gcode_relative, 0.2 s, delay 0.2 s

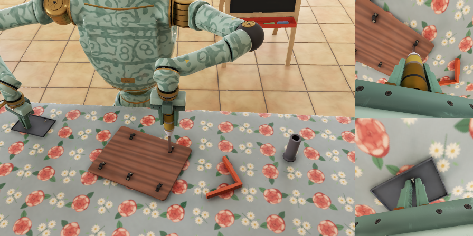R 369 -384 15, 0 0 -100, -47 -88 0, 9. L 467 207 175, 1 0 -100, 1 100 0, 37. Base. Camera 1279 308 1012, -70 -6 -71, -8 100 -1

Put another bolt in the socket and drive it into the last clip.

T1 G91 G1 X-0.4 Y-0.1 Z-0.5 A0.0 B0.0 C0.0 S0.3
T2 G91 G1 X0.0 Y0.0 Z0.0 A0.0 B0.0 C0.0 S26.9
